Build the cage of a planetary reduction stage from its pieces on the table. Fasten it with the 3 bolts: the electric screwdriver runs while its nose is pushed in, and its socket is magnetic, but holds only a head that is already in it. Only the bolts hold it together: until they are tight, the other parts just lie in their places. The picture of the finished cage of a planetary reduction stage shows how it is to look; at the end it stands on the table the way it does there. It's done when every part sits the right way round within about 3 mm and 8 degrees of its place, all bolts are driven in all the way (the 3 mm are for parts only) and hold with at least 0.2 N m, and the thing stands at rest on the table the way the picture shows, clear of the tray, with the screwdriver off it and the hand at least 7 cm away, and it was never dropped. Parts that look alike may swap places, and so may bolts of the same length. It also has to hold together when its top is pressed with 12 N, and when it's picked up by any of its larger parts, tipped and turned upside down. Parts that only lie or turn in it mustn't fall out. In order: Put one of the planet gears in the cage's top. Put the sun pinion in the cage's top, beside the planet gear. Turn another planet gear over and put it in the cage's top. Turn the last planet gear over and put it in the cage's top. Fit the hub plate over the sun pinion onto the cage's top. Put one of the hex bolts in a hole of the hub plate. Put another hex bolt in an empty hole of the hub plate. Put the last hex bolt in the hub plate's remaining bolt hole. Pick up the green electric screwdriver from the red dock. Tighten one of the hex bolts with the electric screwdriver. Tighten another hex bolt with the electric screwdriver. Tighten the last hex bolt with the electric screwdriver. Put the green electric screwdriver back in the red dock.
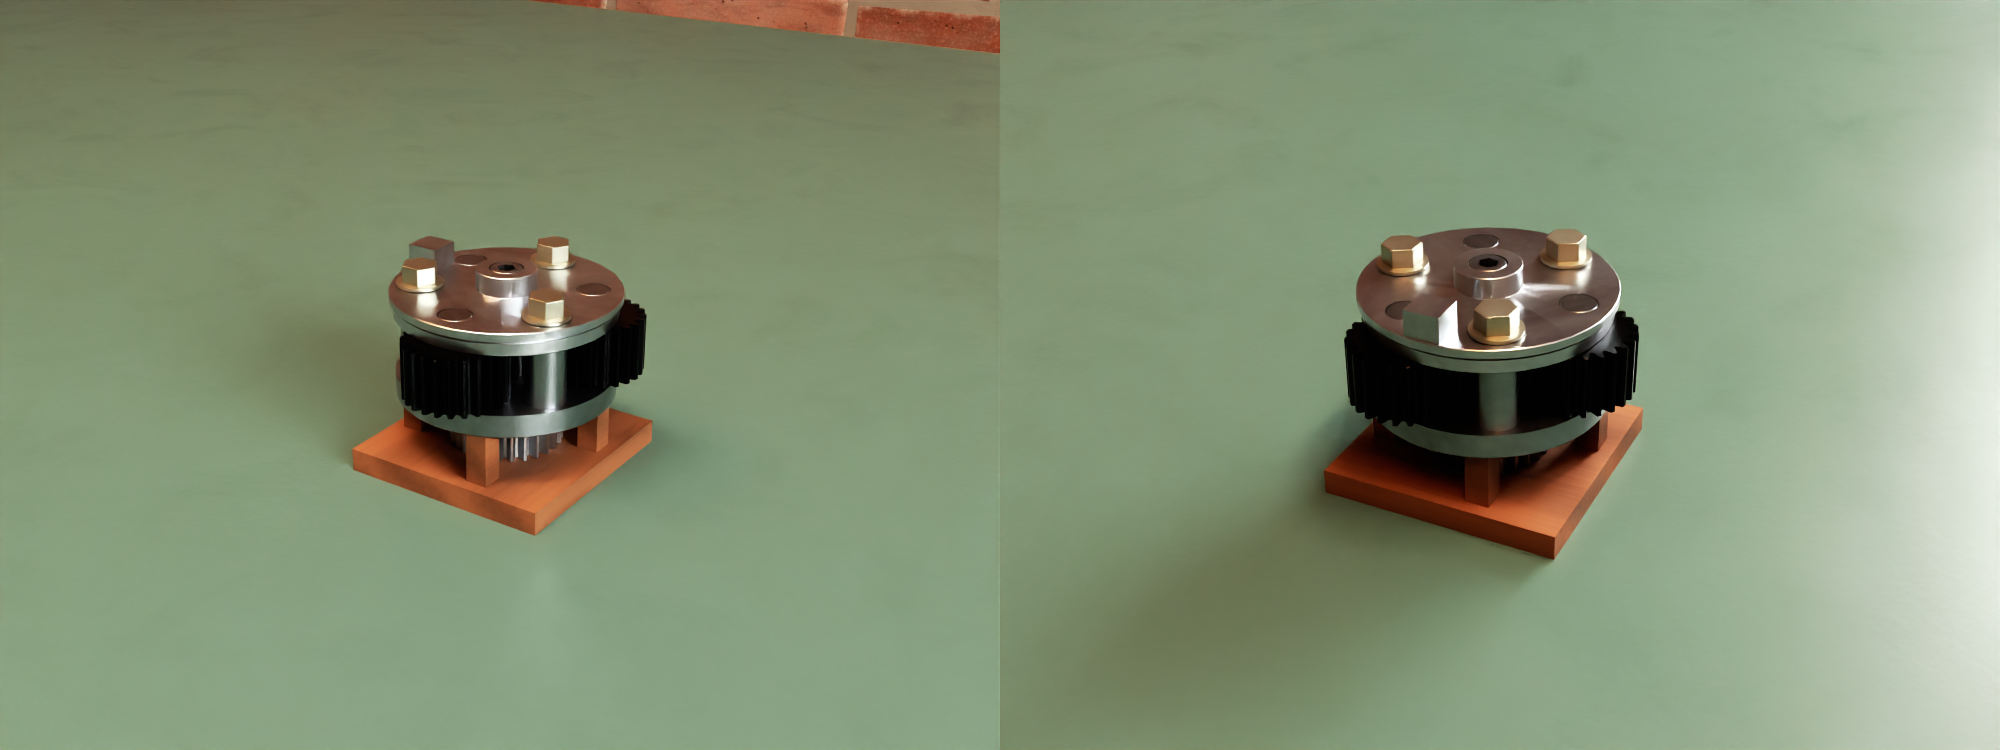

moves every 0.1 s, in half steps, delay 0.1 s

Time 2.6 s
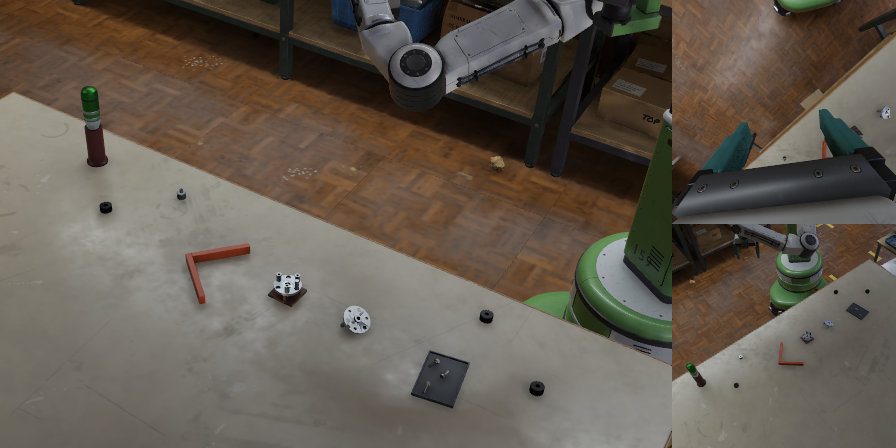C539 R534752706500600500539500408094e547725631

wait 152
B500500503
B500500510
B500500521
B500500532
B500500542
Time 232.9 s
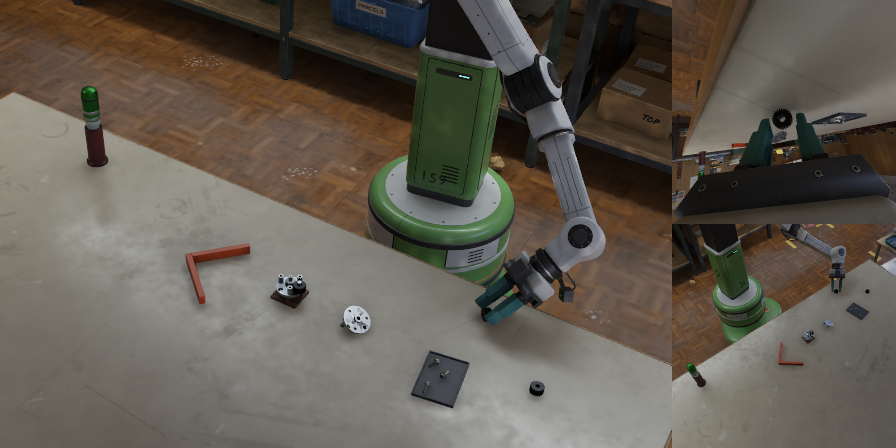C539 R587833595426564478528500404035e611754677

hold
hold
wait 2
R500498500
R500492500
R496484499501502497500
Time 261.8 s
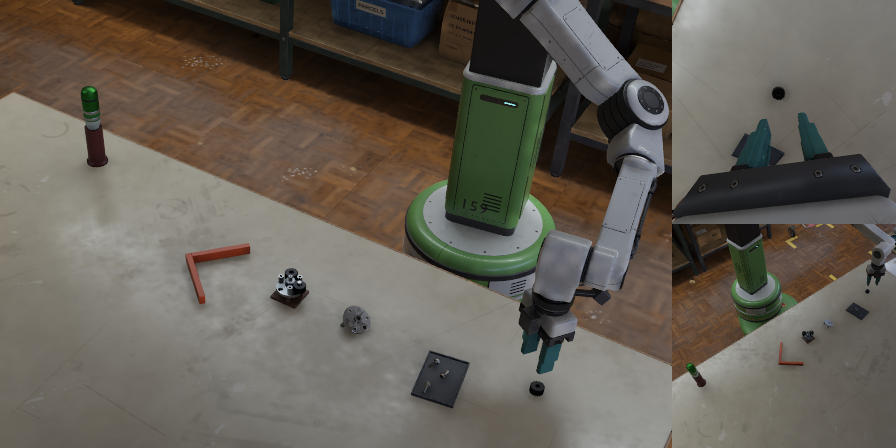C539 R602809547499600499538499408039e644727616

R501394502
R498404501
R498418501
R498440501
R501462502
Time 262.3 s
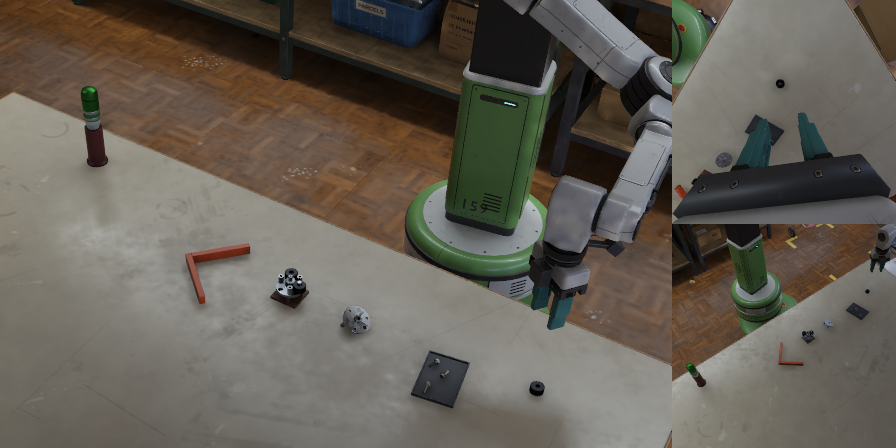C539 R602784547500600499538500408039e649716615

hold
hold
R500500500
hold
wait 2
R500508500
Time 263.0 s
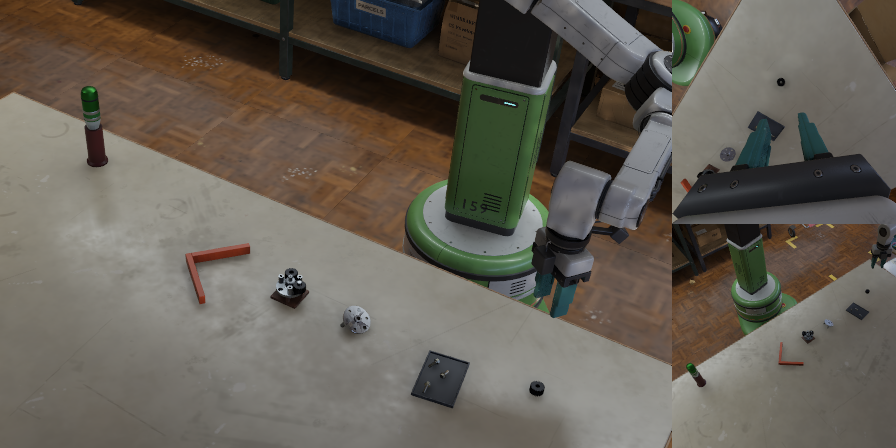C539 R602781547500600500538500408039e650715615

R500522500e502516499
R500536500e504532499
R501546502e504546499
R500552500e502556499
R500562500e500564500
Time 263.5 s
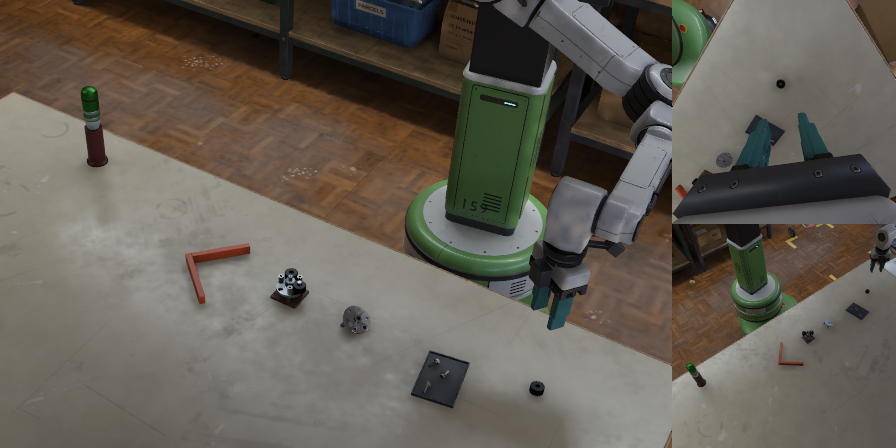C539 R602791547500600500538500408039e650724615

R500568500e502570499
R498570501e505574496
R500568500e507574496
R500564500e510572493
R500558500e514566491
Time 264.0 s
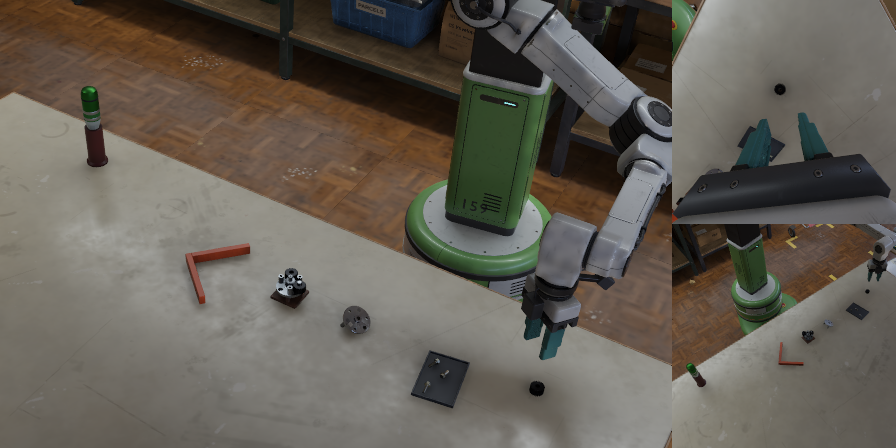C539 R602809547500600500538500408039e648742616

R500550500e516560491
R500538500e518550490
R500526500e518536490
Re516520491
hold
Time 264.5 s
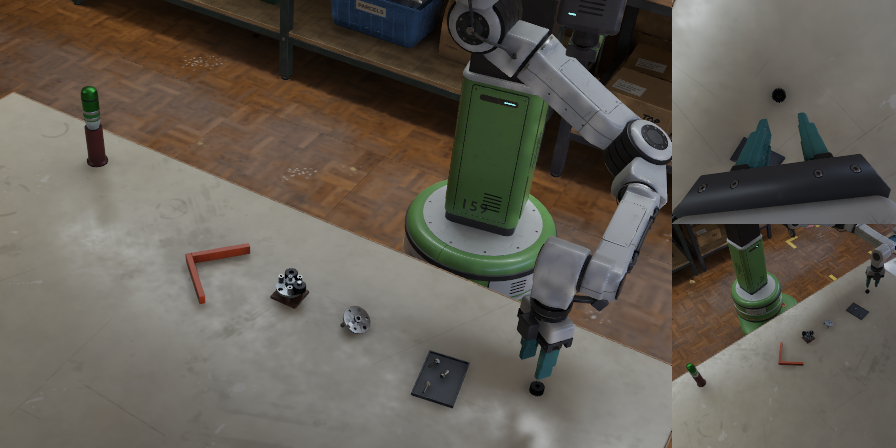C539 R602818547500600500538500408039e649751615

hold
hold
hold
hold
R501502502500500500495
R501502502499502503500
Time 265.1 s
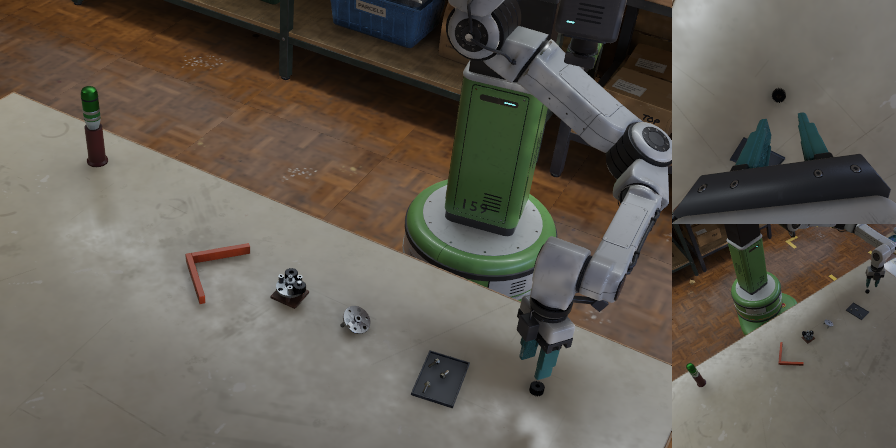C539 R602818547500600500538500408039e649751615

R501502502496506508500
R503506503493516519505
R504512505492524528500
R506516506491530537500
R506516506491534543500
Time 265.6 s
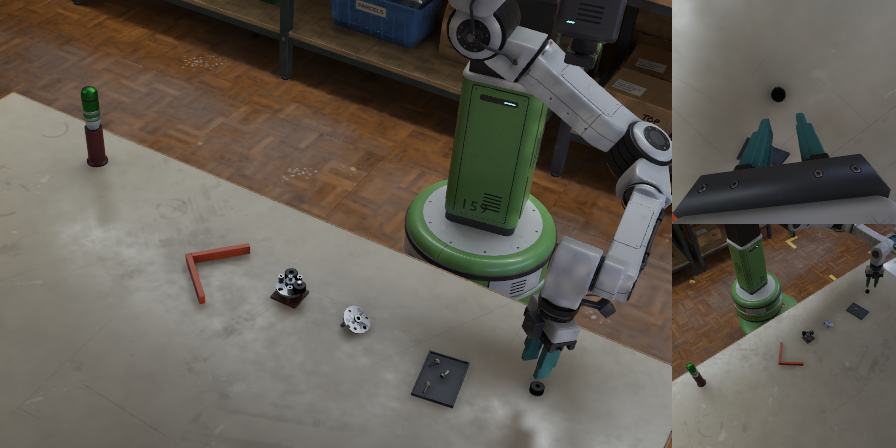C539 R603820548484599496526500403034e652757624

R506518506493536544500
R506518506496538545500
R506520506498538547500
R508520506502536546500
R506524506505536542500
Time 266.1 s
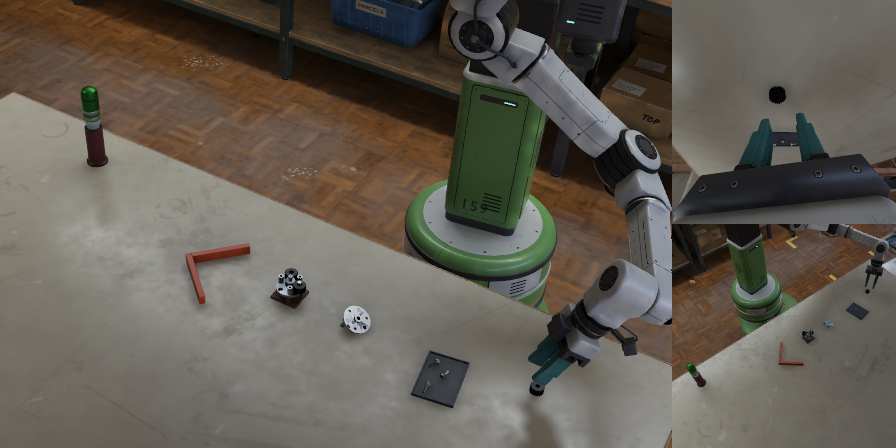C539 R604824550446584504493500400034e647767627

R506524506507536542500
R506526504507530536500
R505528503506522525500
R503526503505514515500
R501522502
